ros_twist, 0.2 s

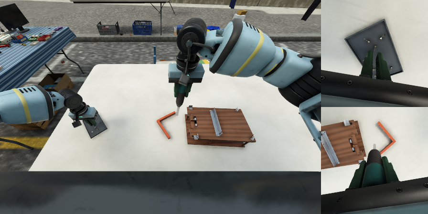R 486 -83 278, -1 0 -100, 0 100 0, 32. L 486 383 40, 0 0 -100, -3 100 0, 8. Base. Camera 157 0 608, 62 0 -78, 0 -100 0

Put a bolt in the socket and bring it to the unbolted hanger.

right_twist: {linear: {x: 0.000, y: 0.000, z: 0.000}, angular: {x: 0.00, y: 0.00, z: 0.00}}
right_gripper: {position: 0.000}
left_twist: {linear: {x: 0.000, y: -0.002, z: -0.017}, angular: {x: 0.00, y: 0.00, z: 0.00}}
left_gripper: {position: 0.009}
cmd_vel: {linear: {x: 0.000, y: 0.000}, angular: {z: 0.00}}
